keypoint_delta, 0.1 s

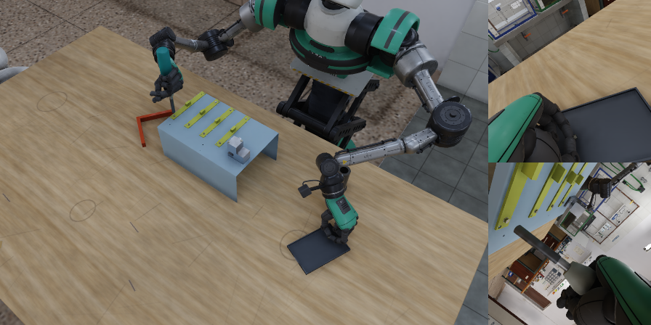R -250 752 829, -46 8 -89, 89 11 -45, 0, tips 15 53 119, 23 43 123, 5 35 117, -9 39 72, -22 37 69. L 236 1006 525, -17 97 -15, -65 0 76, 0, tips 18 -38 106, 19 -51 108, 7 -43 67, -10 -41 59, -21 -40 54. Base. Camera 1013, -1 78 62, 100 1 0

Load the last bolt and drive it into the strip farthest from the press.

R500498501501503499501503499t512522486i492480487m499496497r500501494l501502491 L501490500497500504503500497t500497499i501503499m500499499r500500500l500499500
